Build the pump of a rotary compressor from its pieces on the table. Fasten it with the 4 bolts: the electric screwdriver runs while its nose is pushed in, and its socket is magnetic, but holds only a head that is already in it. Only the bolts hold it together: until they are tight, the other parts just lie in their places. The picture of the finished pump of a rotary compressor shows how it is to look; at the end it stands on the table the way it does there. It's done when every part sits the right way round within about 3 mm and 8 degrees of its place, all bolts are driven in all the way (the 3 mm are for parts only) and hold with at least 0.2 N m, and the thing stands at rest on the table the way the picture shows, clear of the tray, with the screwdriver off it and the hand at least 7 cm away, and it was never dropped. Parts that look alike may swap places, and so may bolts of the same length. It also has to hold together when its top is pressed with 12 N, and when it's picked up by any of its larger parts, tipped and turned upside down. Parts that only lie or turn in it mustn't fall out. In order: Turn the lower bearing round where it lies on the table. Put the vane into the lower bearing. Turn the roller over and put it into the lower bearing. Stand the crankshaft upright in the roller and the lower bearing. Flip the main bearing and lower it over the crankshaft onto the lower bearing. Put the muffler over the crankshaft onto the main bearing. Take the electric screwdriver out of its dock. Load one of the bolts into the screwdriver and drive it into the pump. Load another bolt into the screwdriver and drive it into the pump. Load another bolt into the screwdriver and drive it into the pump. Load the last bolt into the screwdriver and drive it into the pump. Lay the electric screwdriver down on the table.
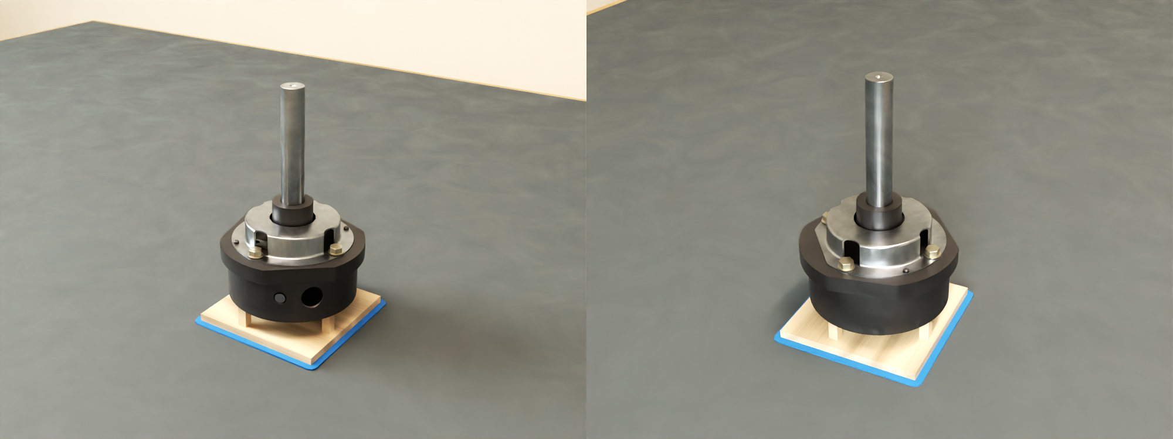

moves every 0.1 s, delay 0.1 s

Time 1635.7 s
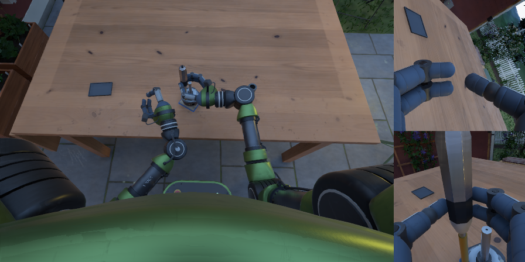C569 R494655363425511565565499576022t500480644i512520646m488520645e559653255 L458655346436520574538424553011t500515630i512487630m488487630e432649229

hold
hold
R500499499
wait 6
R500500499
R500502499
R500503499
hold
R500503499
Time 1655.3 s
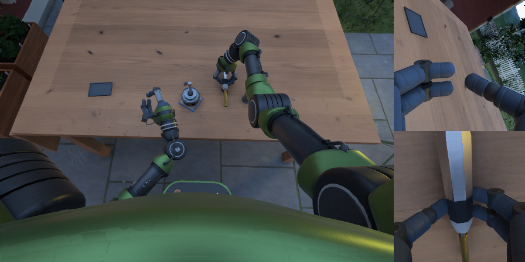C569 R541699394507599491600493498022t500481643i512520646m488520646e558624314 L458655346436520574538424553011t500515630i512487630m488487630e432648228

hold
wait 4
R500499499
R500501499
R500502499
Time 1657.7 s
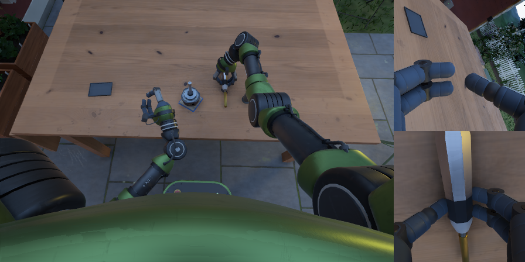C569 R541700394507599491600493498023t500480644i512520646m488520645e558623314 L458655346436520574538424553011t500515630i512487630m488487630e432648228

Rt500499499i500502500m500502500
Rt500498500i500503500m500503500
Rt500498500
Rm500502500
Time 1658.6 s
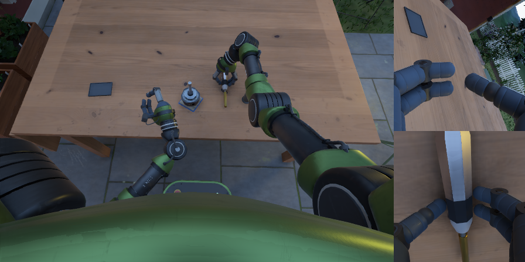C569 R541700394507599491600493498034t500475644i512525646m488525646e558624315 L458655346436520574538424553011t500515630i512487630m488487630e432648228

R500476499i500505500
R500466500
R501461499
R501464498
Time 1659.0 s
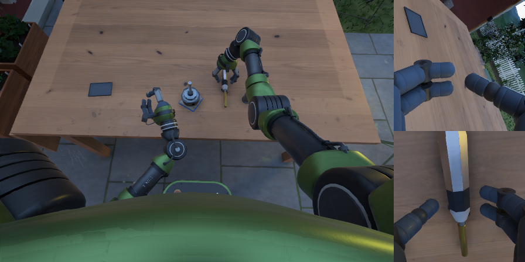C569 R541693394507599492600493498049t500467645i512532646m488532646e558625313 L458655346436520574538424553011t500515630i512487630m488487630e432648228

R501471498
R500481499
hold
hold
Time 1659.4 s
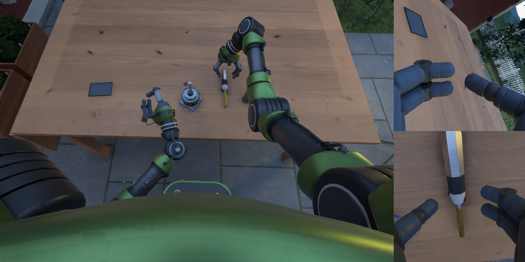C569 R541683394507599492600493498050t500466645i512533646m488533646e558626312 L458655346436520574538424553011t500515630i512487630m488487630e432648228

hold
hold
hold
hold
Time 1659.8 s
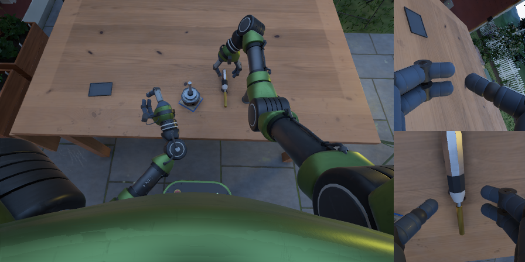C569 R541682394507599491600493498050t500466645i512533646m488533646e558626312 L458655346436520574538424553011t500515630i512487630m488487630e432648228

hold
hold
hold
hold
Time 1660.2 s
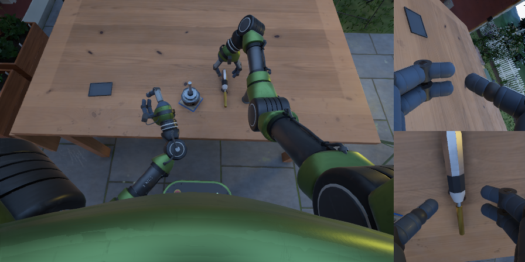C569 R541682394507599491600493498050t500466645i512533646m488533646e558626312 L458655346436520574538424553011t500515630i512487630m488487630e432648228

done
